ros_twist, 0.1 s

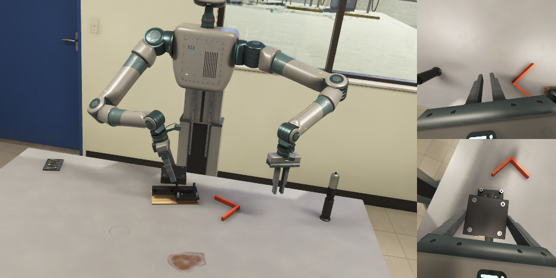R 476 -34 121, -9 35 -93, 98 21 -1, 114. L 538 425 148, 0 0 -100, 38 -92 0, 21. Camera 2166 275 1020, -92 -9 -39, -14 99 10

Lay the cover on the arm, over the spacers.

right_twist: {linear: {x: -0.006, y: 0.146, z: -0.053}, angular: {x: 0.01, y: -0.06, z: 0.25}}
right_gripper: {position: 0.100}
left_twist: {linear: {x: 0.001, y: 0.003, z: -0.002}, angular: {x: 0.00, y: 0.00, z: 0.00}}
left_gripper: {position: 0.021}
